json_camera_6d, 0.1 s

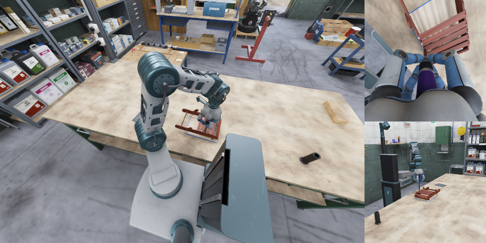R 153 8 737, -1 57 82, 100 -1 1, 20, tips 0 -20 156, 20 0 156, 0 20 156, -20 0 155. Base. Head -75 54. Camera 779, 0 -59 -81
{"arm": {"position": [0.153, 0.008, 0.737], "rotation": [-0.012, -0.824, 0.566, 1.000, -0.006, 0.012], "gripper": 0.020, "thumb": [0.000, -0.020, 0.156], "index": [0.020, 0.000, 0.156], "middle": [0.000, 0.020, 0.156], "ring": [-0.020, 0.000, 0.155]}, "base": [0.000, 0.000, 0.000], "head": [-1.310, 0.942]}

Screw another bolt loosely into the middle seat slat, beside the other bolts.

{"arm": {"position": [0.154, 0.009, 0.737], "rotation": [-0.012, -0.825, 0.565, 1.000, -0.006, 0.012], "gripper": 0.006, "thumb": [0.001, 0.000, 0.144], "index": [-0.020, 0.003, 0.125], "middle": [0.004, -0.019, 0.128], "ring": [0.018, 0.004, 0.126]}, "base": [0.000, 0.000, 0.000], "head": [-1.309, 0.942]}
